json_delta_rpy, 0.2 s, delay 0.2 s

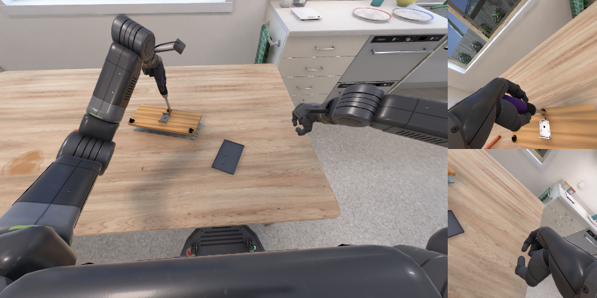R 441 -286 143, 0 0 -100, 100 0 0, 2, tips 18 34 107, 18 60 108, 7 43 74, -10 40 66, -21 39 60. L 638 200 205, 2 8 -100, -98 -17 -3, 22, tips 15 -26 124, 24 -62 125, 6 -65 125, -10 -41 58, -22 -41 52. Base. Head -3 53. Camera 106 -6 560, 53 -3 -84, -6 -100 0

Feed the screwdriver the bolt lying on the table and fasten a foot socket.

{"left": {"position": {"x": -9.9, "y": -3.9, "z": -2.3}, "rotation": {"roll": 1.4, "pitch": -4.3, "yaw": -0.1}, "grip": 0.08}}
